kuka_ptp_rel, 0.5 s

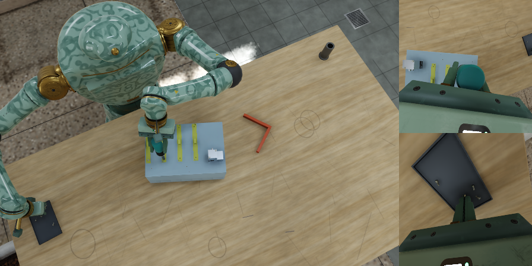R joints 47 76 -29 93 115 -112 -116, 479 -520 20, 0 0 -100, -31 -95 0, 2. L joints 123 21 -71 105 126 -115 93, 525 12 300, 41 -23 -88, -50 -87 -1, 33. Torso joints 173. Base. Camera 863 8 1384, -29 13 -95, 43 90 0

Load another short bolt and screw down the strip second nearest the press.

R: PTP_REL {A1 -7.48, A2 11.57, A3 4.37, A4 14.33, A5 8.83, A6 16.15, A7 -11.28}
R: GRIP(0.2)
L: PTP_REL {A1 -0.14, A2 0.18, A3 -0.02, A4 0.22, A5 -0.12, A6 0.07, A7 -0.03}
L: GRIP(0.5)
